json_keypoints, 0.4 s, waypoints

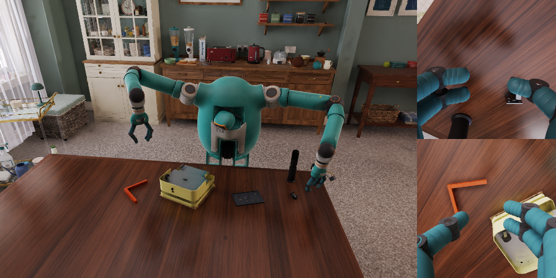R 331 -440 272, 0 0 -100, -64 77 0, 40, tips 0 -29 145, 12 28 146, -12 27 147. L 383 442 66, -7 -7 -99, 68 -74 1, 39, tips 0 31 134, 12 -25 130, -12 -25 130. Base. Camera 1553 15 922, -89 -8 -46, -9 100 1
{"right": {"points": [331.0, -440.1, 392.4, 349.9, -463.0, 272.4, 311.8, -417.2, 272.4], "thumb": [0.0, -29.2, 145.5], "index": [11.5, 27.6, 146.5], "middle": [-11.5, 27.5, 146.7]}, "left": {"points": [391.4, 450.4, 185.0, 403.0, 420.1, 65.7, 363.0, 463.5, 65.4], "thumb": [0.0, 31.2, 133.8], "index": [11.5, -24.9, 130.0], "middle": [-11.5, -24.9, 129.8]}, "base": [0.0, 0.0, 0.000]}

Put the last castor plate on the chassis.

{"right": {"points": [331.0, -440.2, 392.4, 349.9, -462.9, 272.4, 311.9, -417.2, 272.4], "thumb": [0.0, -28.8, 145.4], "index": [11.5, 27.7, 146.4], "middle": [-11.5, 28.3, 146.1]}, "left": {"points": [404.8, 383.2, 171.1, 410.9, 348.4, 52.8, 369.4, 389.4, 53.0], "thumb": [0.0, 27.8, 130.2], "index": [11.5, -26.9, 130.4], "middle": [-11.5, -26.9, 130.2]}, "base": [-0.1, -0.3, 0.000]}
